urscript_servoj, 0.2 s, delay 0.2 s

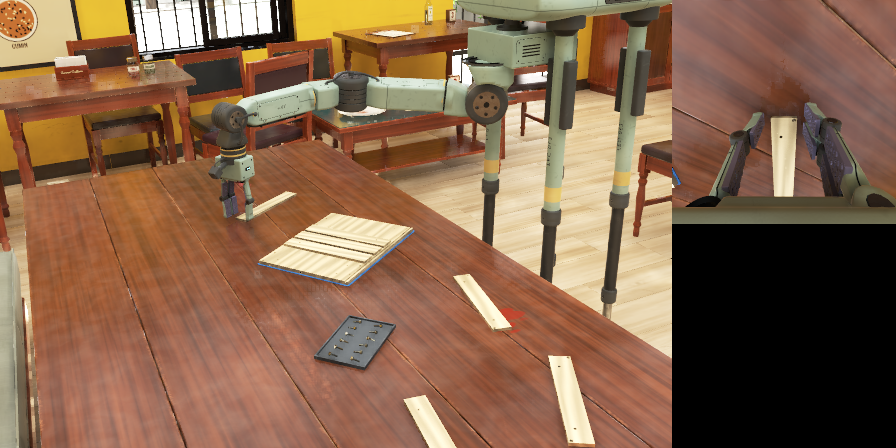R joints 35 96 -96 52 -82 89 -17, 895 -110 28, 0 0 -100, 54 -84 0, 50. Torso joints 589. Base. Camera 1301 1537 690, -35 -85 -39, -92 40 -5
servoj([0.6154, 1.6671, -1.6813, 0.9081, -1.4226, 1.5458, -0.2899])
rq_move(148)
set_torso([0.589])
set_base([0.000, 0.000, 0.0000])

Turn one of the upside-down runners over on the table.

servoj([0.6207, 1.6569, -1.6864, 0.9194, -1.4296, 1.5302, -0.2838])
set_base([0.000, 0.000, 0.0001])
